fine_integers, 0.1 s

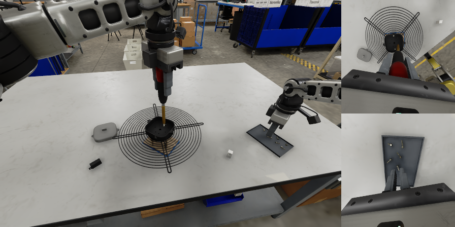R 543 -412 791, 0 -1 -100, -72 70 0, 11. L 505 23 1020, 0 0 -100, -77 -64 0, 35. Base. Head 0 40. Camera 125 0 1242, 77 0 -64, 0 -100 0
54327,-41181,79086,12239,-28857,88,1050,50491,2298,102025,28434,-13349,80,3462,0,0,0,4,6973

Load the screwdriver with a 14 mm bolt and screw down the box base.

54328,-41146,79092,12247,-28848,76,1050,50470,2295,102120,28435,-13351,83,2467,-11,19,5,-15,6973
